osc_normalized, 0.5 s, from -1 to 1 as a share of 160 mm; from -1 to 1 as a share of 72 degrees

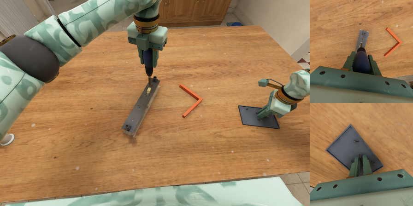R 397 -491 15, -1 0 -100, 78 -63 -1, 11. L 551 -17 202, 0 0 -100, -44 -90 0, 37. Base. Camera 171 -6 516, 54 -5 -84, -8 -100 0

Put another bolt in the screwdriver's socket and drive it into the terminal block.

[-0.004, 0.000, -0.001, 0.000, 0.000, 0.000, 1.00, 0.000, 0.000, 0.000, 0.000, 0.000, 0.000, 0.52, 0.000, 0.000, 0.000]
